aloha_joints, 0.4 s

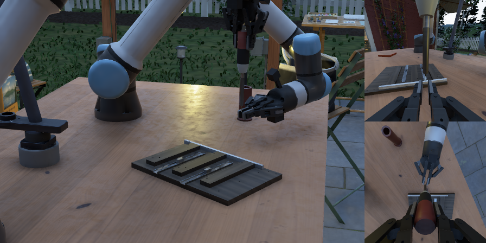R joints 47 39 45 83 91 -14, 481 219 1057, 0 -1 -100, 87 -50 1, 31. L joints -13 40 93 51 53 6, 497 234 858, -64 -76 -12, -76 65 0, 11. Camera 687 -1263 1324, -23 92 -31, 97 24 0
[-0.224, 0.693, 1.618, 0.895, 0.929, 0.096, 0.13, 0.815, 0.675, 0.785, 1.455, 1.582, -0.237, 0.37]

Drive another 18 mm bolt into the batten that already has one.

[-0.238, 0.698, 1.599, 0.887, 0.943, 0.096, 0.13, 0.817, 0.650, 0.819, 1.463, 1.583, -0.236, 0.12]
